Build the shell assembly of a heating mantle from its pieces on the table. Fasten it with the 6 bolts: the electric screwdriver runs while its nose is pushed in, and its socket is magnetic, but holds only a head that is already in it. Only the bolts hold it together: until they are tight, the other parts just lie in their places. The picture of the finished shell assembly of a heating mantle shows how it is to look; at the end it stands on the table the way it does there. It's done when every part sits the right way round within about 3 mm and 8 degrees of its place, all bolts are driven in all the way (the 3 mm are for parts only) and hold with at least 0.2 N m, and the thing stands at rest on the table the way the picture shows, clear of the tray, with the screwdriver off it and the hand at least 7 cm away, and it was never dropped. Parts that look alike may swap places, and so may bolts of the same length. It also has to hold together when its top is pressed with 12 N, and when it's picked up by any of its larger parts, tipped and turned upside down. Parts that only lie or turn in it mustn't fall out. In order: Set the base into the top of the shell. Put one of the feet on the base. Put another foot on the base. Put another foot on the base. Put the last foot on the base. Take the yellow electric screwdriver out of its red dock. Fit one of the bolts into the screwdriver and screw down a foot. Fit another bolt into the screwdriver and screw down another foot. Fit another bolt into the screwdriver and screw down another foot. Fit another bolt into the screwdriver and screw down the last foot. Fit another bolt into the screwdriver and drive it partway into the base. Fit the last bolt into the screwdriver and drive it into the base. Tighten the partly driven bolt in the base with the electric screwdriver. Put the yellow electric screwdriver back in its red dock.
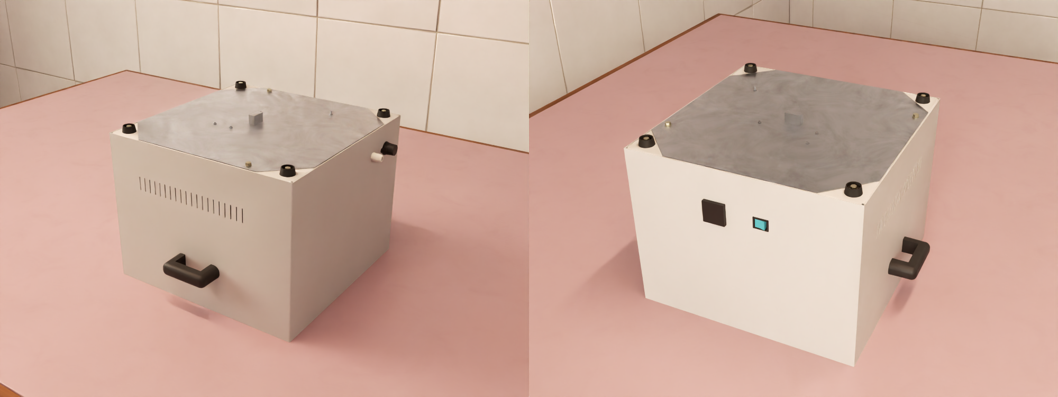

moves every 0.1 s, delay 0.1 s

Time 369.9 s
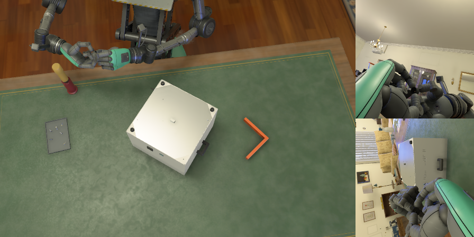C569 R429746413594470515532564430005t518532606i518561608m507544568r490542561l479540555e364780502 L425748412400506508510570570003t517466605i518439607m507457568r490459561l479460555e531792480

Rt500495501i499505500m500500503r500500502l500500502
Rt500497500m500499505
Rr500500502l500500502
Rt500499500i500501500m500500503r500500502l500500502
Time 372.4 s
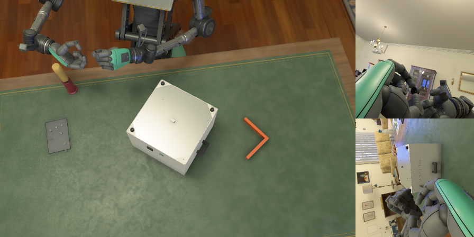C569 R418747414594470515532564430013t518527607i517566608m507544574r490540566l478539560e361778504 L425748412400506508509570570003t518466606i518439607m507457568r490459561l479460555e531792480

hold
hold
hold
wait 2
L503496498499500499500
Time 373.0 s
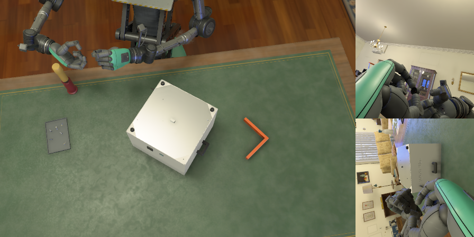C569 R418747414594470515532564430013t518527607i517566608m507544574r490540566l478539560e361778504 L425748412400506508509570570003t518466606i518439607m507457568r490459561l479460555e531792480

L507492493498500497500e518491481
L519495482495498491500
L531501470492496484500
L537504463491495481500
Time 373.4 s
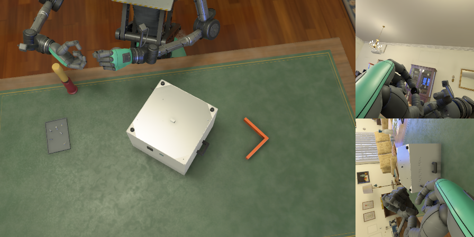C569 R418747414594470515532564430013t518527607i517566608m507544574r490540566l478539560e361778504 L430747407401515506515573567003t518466606i518439607m507457568r490459561l479460555e543785469

L537504462492494480500
L536505463493494480500t500498499
L535505465494493480500
L535506464497492480500
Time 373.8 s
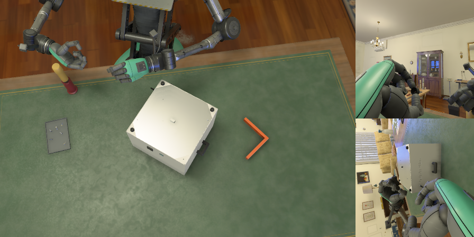C569 R418747414594470515532564430013t518527607i517566608m507544574r490540566l478539560e361778504 L446750392410543495531573561003t518466606i518439607m507457568r490459561l479460555e559770460

L534506464498491480500
L534506463500490480500
L533505463501489481500
L534506463503488481500
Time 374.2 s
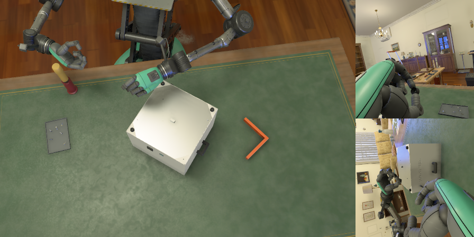C569 R418747414594470515532564430013t518527607i517566608m507544574r490540566l478539560e361778504 L461753376427566483542563565003t518466606i518439607m507457568r490459561l479460555e566758455

L535506463504487482500
L535506463505486483500
L535507464506486484500
L534507463507485485500
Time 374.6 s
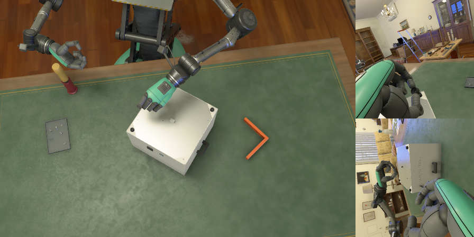C569 R418747414594470515532564430013t518527607i517566608m507544574r490540566l478539560e361778504 L477757361450583477543547577003t518466606i518439607m507457568r490459561l479460555e565752450

L533507462507484485500
L533507462508484486500
L533507461509483487500
L532507460510483488500
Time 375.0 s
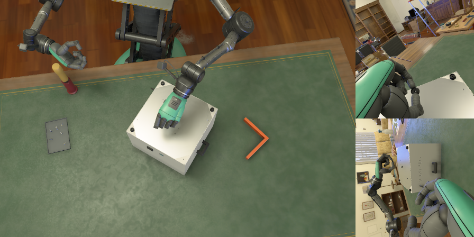C569 R418747414594470515532564430013t518527607i517566608m507544574r490540566l478539560e361778504 L493761345472594479532529590003t518466606i518439607m507457568r490459561l479460555e559749441

L532508460510483488500
L532508461511482489500
L533508463511482490500
L529510468509484492500
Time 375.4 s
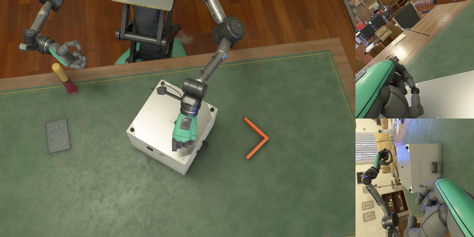C569 R418747414594470515532564430013t518527607i517566608m507544574r490540566l478539560e361778504 L506764331489599489513512598003t518466606i518439607m507457568r490459561l479460555e550744433

L523514474508486493500
L513514483505492495500
L505512492
R500499501 L500508498499500499500
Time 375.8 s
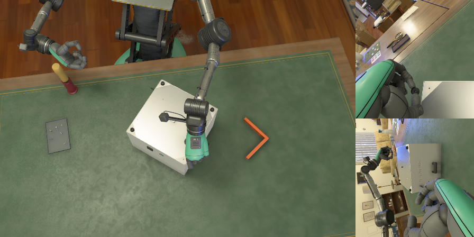C569 R418748414594470515532564430013t518527607i517566608m507544574r490540566l478539560e361778504 L517769320499600501495499600003t518466606i518439607m507457568r490459561l479460555e535736425

hold
hold
hold
L500501500
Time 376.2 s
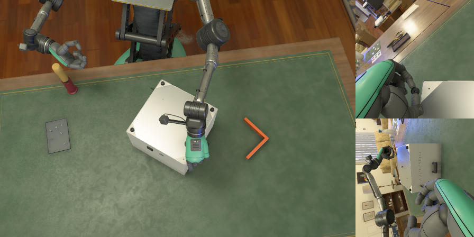C569 R418747414594470515532564430013t518527607i517566608m507544574r490540566l478539560e361778504 L517771320500600500495500600003t518466606i518439607m507457568r490459561l479460555e536737425

hold
hold
hold
hold
Lt499499499
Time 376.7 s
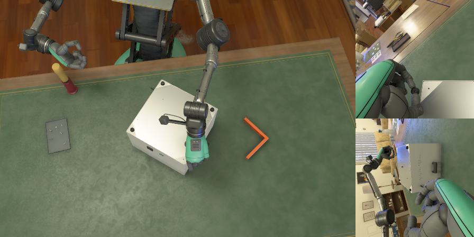C569 R418747414594470515532564430013t518527607i517566608m507544574r490540566l478539560e361778504 L517771320500600500495500600003t518466606i518439607m507457568r490459561l479460555e536737425

hold
hold
hold
hold
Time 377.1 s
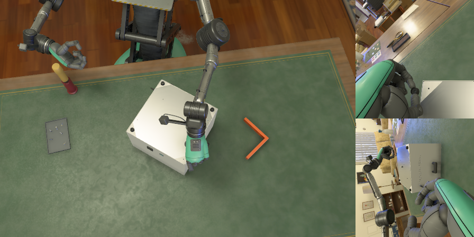C569 R418747414594470515532564430013t518527607i517566608m507544574r490540566l478539560e361778504 L517771320500600500495500600003t517466605i518439607m507457568r490459561l479460555e536737425

hold
hold
hold
hold
Lt501498500
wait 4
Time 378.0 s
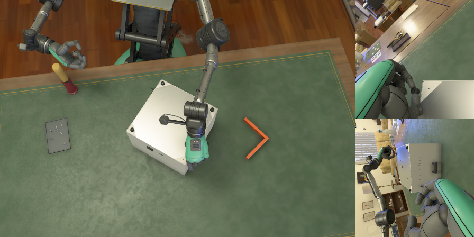C569 R418747414594470515532564430013t518527607i517566608m507544574r490540566l478539560e361778504 L517771320500600500495500600003t517466606i518439607m507457568r490459561l479460555e536737425

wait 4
L499500500
L497500500
L492501501
L487503501
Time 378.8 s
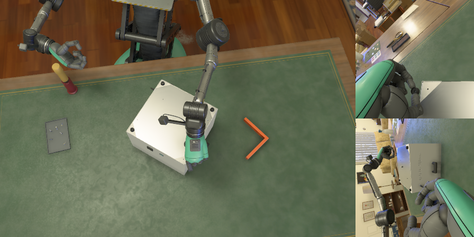C569 R418747414594470515532564430013t518527607i517566608m507544574r490540566l478539560e361778504 L515771320500600500495500600003t517466606i518439607m507457568r490459561l479460555e535737425

L487505501i500502500
L491506500499499500500
L496505500
L498504500t500498499
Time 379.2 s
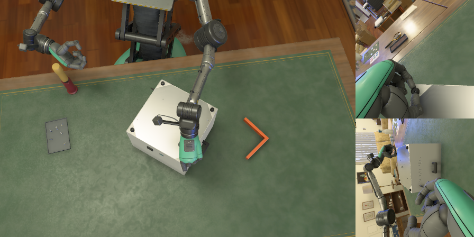C569 R418747414594470515532564430013t518527607i517566608m507544574r490540566l478539560e361778504 L511774320500600499494501600003t517466606i518440608m507457568r490459561l479460555e534738425

hold
L500501501
hold
hold
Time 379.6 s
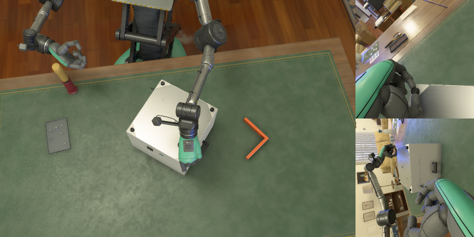C569 R418747414594470515532564430013t518527607i517566608m507544574r490540566l478539560e361778504 L511774320500600499494501600003t517466606i518440608m507457568r490459561l479460555e534739425

L500499500
hold
L500500500
L500502500
L500503500
L500503500
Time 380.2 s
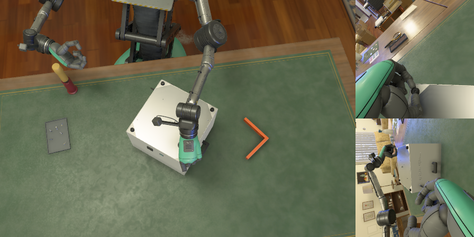C569 R418747414594470515532564430013t518527607i517566608m507544574r490540566l478539560e361778504 L511775320500600499494501600003t517466606i518440608m507457568r490459561l479460555e534739425

hold
L500499500
hold
hold
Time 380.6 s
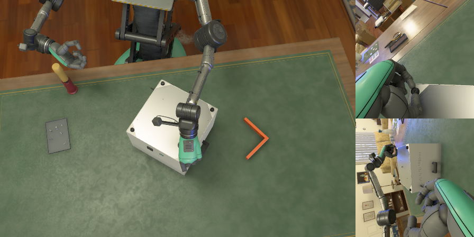C569 R418747414594470515532564430013t518527607i517566608m507544574r490540566l478539560e361778504 L511775320500600499494501600003t517466606i518440608m507457568r490459561l479460555e533739425

hold
L500500501
hold
hold
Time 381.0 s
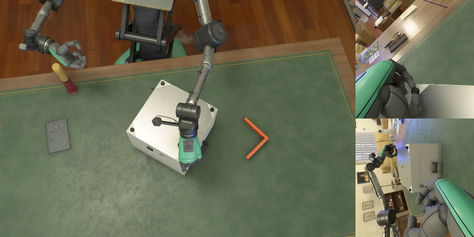C569 R418747414594470515532564430013t518527607i517566608m507544574r490540566l478539560e361778504 L511775320500600499494501600003t517466606i518440608m507457568r490459561l479460555e534739425

Lt500499500i500501500
Lt500501500i500499500
Lt500502500i500498500
Lt500503501i500497500
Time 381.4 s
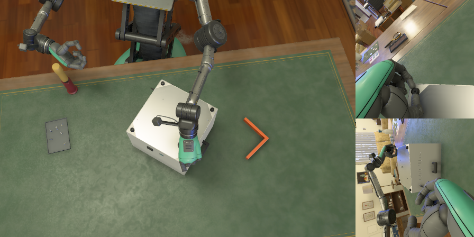C569 R418747414594470515532564430013t518527607i517566608m507544574r490540566l478539560e361778504 L511775320500600499494501600004t517467606i518439608m507457568r490459561l479460555e534739425

Lt500503500i499497500
Lt500503500i499496500
Lt500503500
L500499500
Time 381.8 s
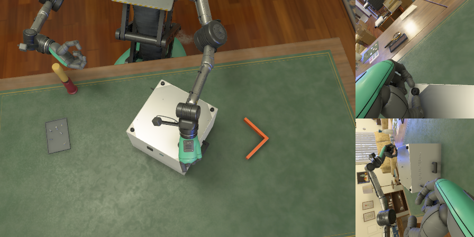C569 R418747414594470515532564430013t518527607i517566608m507544574r490540566l478539560e361778504 L511775320500600499494501600009t517470606i517435608m507457568r490459561l479460555e534739425

L500497500t500501500
L500495500m500500501r500500501
L500492500m500500503r500500502l500500502
L501489500i500501500m500500504
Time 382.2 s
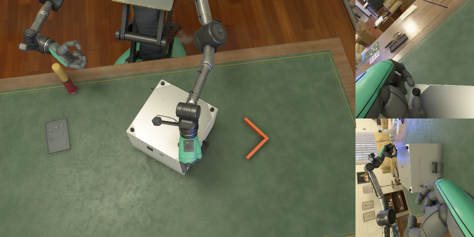C569 R418747414594470515532564430013t518527607i517566608m507544574r490540566l478539560e361778504 L511774320500600499494501600011t517471606i517434608m507457569r490459562l479460555e534739425

L506489500m500500504r500500502
L513490500r500500502l500500502
L515493501m499500502r500501503l500501502
L513496501l500501502
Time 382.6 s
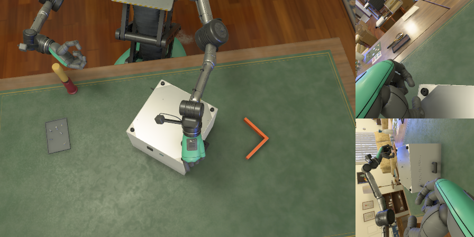C569 R418747414594470515532564430013t518527607i517566608m507544574r490540566l478539560e361778504 L515769320500600499494501600010t517471606i517435608m507457573r490459565l479460558e535737425

L507498501
hold
hold
L500500500
hold
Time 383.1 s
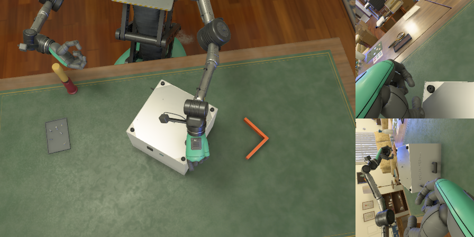C569 R418747414594470515532564430013t518527607i517566608m507544574r490540566l478539560e361778504 L517769320500600499494501600010t517471606i517435608m506457574r490460566l479461559e536737426

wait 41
Lt501500500
Lt510495503i500497500m500499504r500500501
Lt533480501i502493499m499494513r500498509l500500504
Lt545463492i503489499m499479527r498488525l497497511
Lt539449478i504491498m499466531r497471534l493485523
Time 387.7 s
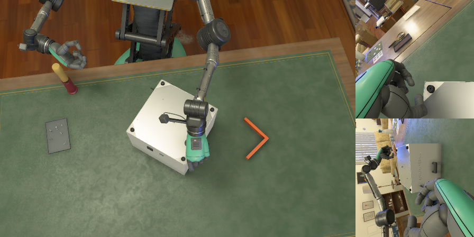C569 R418747414594470515532564430013t518527607i517566608m507544574r490540566l478539560e361778504 L517769320500600499494501600004t538461610i519430607m505454582r490459571l479461561e536737426

Lt517450471i502493498r497466529l491475526
Lt502467479i503495498r498473515l492475519
Lt496484488m500489503r500486505l493485508
Lt497494496l498492503
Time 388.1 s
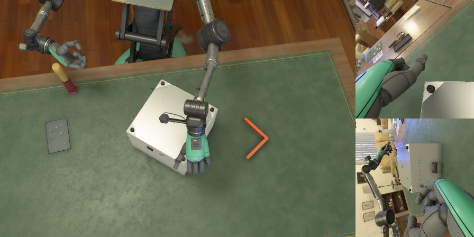C569 R418747414594470515532564430013t518527607i517566608m507544574r490540566l478539560e361778504 L517769320500600499494501600000t567408582i522421605m505422609r486425605l470436589e536737426

Lt498498499
Lr500499500
hold
hold
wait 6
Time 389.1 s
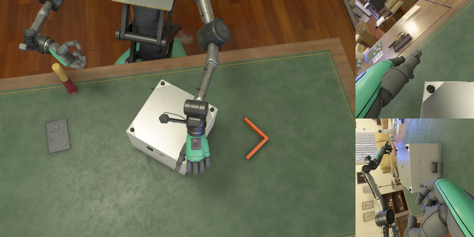C569 R418747414594470515532564430013t518527607i517566608m507544574r490540566l478539560e361778504 L517769320500600499494501600000t564405580i523420605m505416611r487422606l468431591e536737426

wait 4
R500498500 L499498504500501501500
R500495500 L496495510500503502500
R497491500 L489490520500507505500
R490488499500501500500 L481483533500512509500
R483488498500502500500 L476479543500515512500
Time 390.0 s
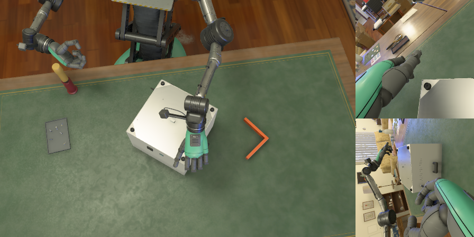C569 R417745414594470515532564430013t518527607i517566608m507544574r490540566l478539560e360777503 L513766326495600499501501600000t564405580i523420605m505416611r487422606l468431591e544741430

R479490498500503500500 L474478547500515513500
R478492497500503500500 L473479545501514514500
R477494496500503500500 L472482543501514515500e521508516
R477495496500503500500 L470484541502513516500
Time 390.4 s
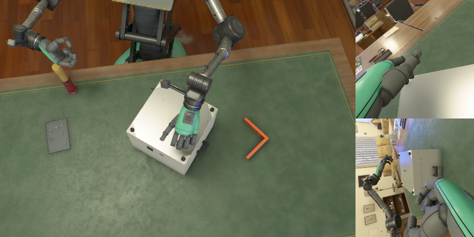C569 R409741412595470512529564429013t518527607i517566608m507544574r490540566l478539560e358775503 L503758342479598500519504598000t564405580i523420605m505416611r487422606l468431591e553745436

R477496497500503500500 L467487539502512517500
R476496497500503500500 L464489538503511517500
R476496496500503500500 L462492537503510517500
R476497496 L460496536504509518500
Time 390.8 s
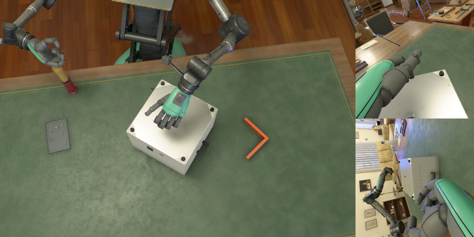C569 R398739410595470507526564428013t518527607i517566608m507544574r490540566l478539560e356772503 L487752360456589508535509593000t564405580i523420605m505416611r487422606l468431591e558751443

R477498496500502500500 L458499535504508519500
R477499496500503500500 L457501534504507519500
R477499496500503500500 L457502534505505519500
R476499497500503500500 L458502534506504519500
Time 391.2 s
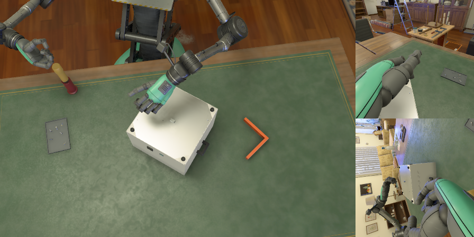C569 R389739408595470504523564427013t518527607i517566608m507544574r490540566l478539560e354770502 L468751375436575517542516590000t564405580i523420605m505416611r487422606l468431591e556761447

R477499497500503500500 L458502534506504519500
R477500496500503500500 L458503534506503519500
R477501496500503500500 L458504533506501519500
R477502496500503500500 L457506532507500519500
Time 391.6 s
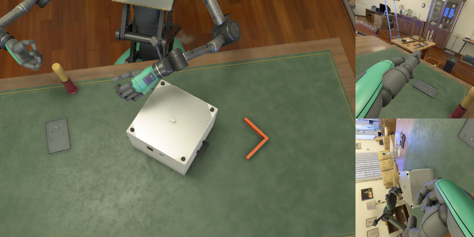C569 R379739406595470500520564426013t518527607i517566608m507544574r490540566l478539560e352768501 L450752389419553525541520589000t564405580i523420605m505416611r487422606l468431591e551772454

R478502496500503500500 L455509531508499518500
R478502497500503500500 L454514528509499518500
R477502497500503500500 L453519524509498518500
R477503496500503500500 L454525518510496518500
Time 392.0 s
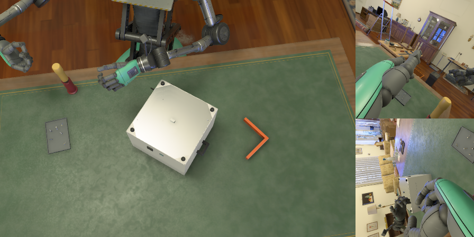C569 R369740404595470496517564425013t518527607i517566608m507544574r490540566l478539560e351766500 L430755401408526529534519592000t564405580i523420605m505416611r487422606l468431591e539784463

R478504496500503500500 L455531513510495517500
R479505497500503500500 L459534508510495516500
R481503497 L464533504509496514500
R485502498500502500500 L473528501508496511500
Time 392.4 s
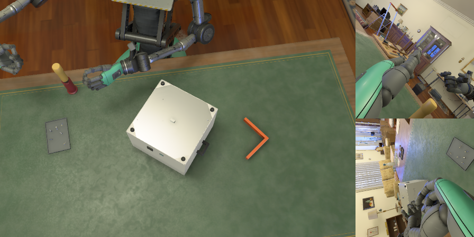C569 R360742403595470492514564424013t518527607i517566608m507544574r490540566l478539560e350764497 L412767405403499525524514596000t564405580i523420605m505416611r487422606l468431591e525791471

R490502498 L484519500506497507500
R494501500 L493510500503498503500e487504510
L498504500501499501500
hold
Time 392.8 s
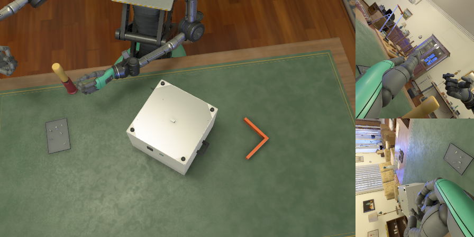C569 R356742402595470491513564424013t518527607i517566608m507544574r490540566l478539560e350763496 L405773405403489521520509598000t564405580i523420605m505416611r487422606l468431591e518793475

L500500500
hold
hold
hold
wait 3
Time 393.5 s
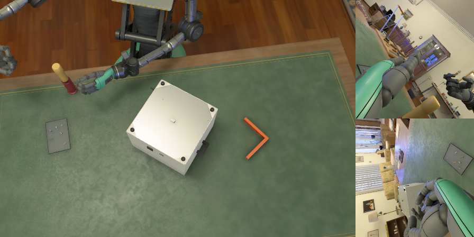C569 R356742402595470491513564424013t518527607i517566608m507544574r490540566l478539560e350763497 L405774405403489521520509598000t564405580i523420605m505416611r487422606l468431591e518793475

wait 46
L496500500e501498495
L490500500e499497490
L481500501e491496488
L473500501
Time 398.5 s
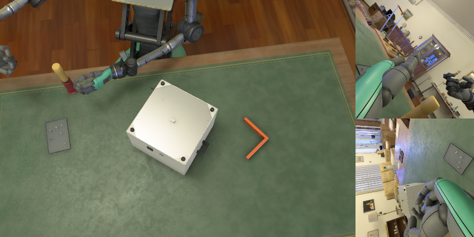C569 R356742402595470491513564424013t518527607i517566608m507544574r490540566l478539560e350763497 L401774405403488521520509598000t564405580i523420605m505416611r487422606l468431591e516792472

L470499501
R500500500 L469501502
L470500502
L472499505e480495493
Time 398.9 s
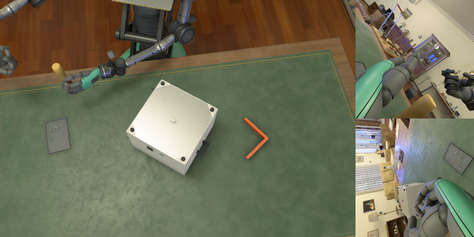C569 R356742402595470491513564424013t518527607i517566608m507544574r490540566l478539560e350763497 L390774405403488521520509598000t564405580i523420605m505416611r487422606l468431591e508791471

L474499510e487495491
L476501514e489496495
L479501516
L483500517e492499501
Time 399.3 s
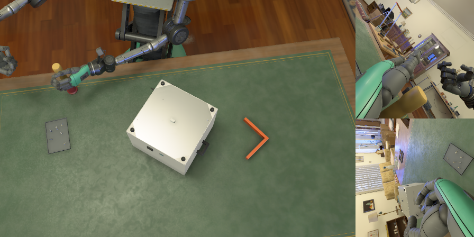C569 R356742402595470491513564424013t518527607i517566608m507544574r490540566l478539560e350763496 L378774410403488521520509598000t564405580i523420605m505416611r487422606l468431591e499789470

L486500515
L489499513
L492499511
L494500508
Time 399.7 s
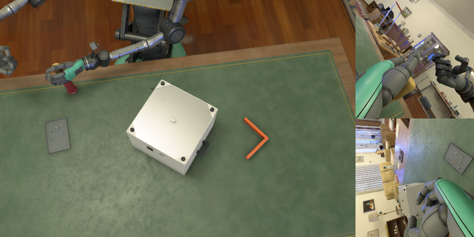C569 R356742402595470491513564424013t518527607i517566608m507544574r490540566l478539560e350763496 L373774416403488521520509598000t564405580i523420605m505416611r487422606l468431591e497789471

L496500506
L498500504e500499500
hold
hold
